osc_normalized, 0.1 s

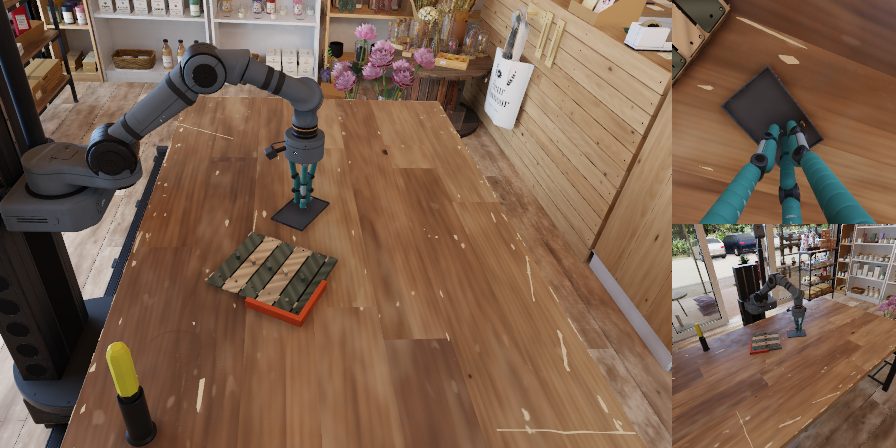R 650 45 27, 0 0 -100, -89 45 0, 16. Base. Camera 624 -1090 802, 9 80 -60, 100 -6 6

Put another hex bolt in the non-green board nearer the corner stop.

[0.001, 0.000, -0.015, 0.000, 0.000, 0.000, 0.76, 0.000, 0.000, 0.000]
